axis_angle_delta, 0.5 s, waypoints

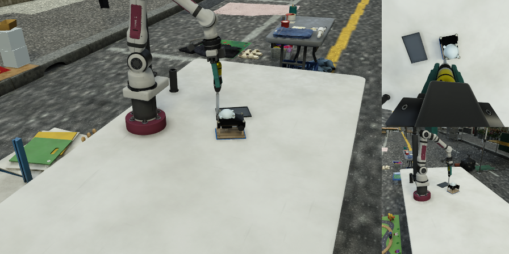R 302 71 971, 15 3 -99, 17 -99 -1, 31. Camera 815 -1242 1535, -39 79 -47, 91 42 -4

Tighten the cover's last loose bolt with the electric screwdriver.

position: 0.0 0.0 -0.5; rotation: -0.92 -0.40 0.03 0.3; gripper: 0.0
